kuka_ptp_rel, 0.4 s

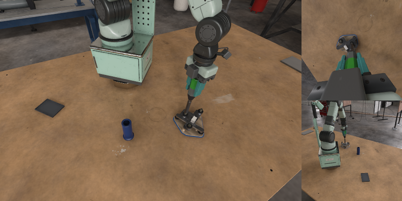R joints -57 33 7 111 -6 37 110, 210 370 208, 0 0 -100, -68 -74 0, 33. Camera 656 319 605, -65 -16 -75, -27 96 3

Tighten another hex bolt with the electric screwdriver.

PTP_REL {A1 0.08, A2 0.44, A3 0.02, A4 0.23, A5 0.06, A6 -0.70, A7 -0.09}
GRIP(0.0)
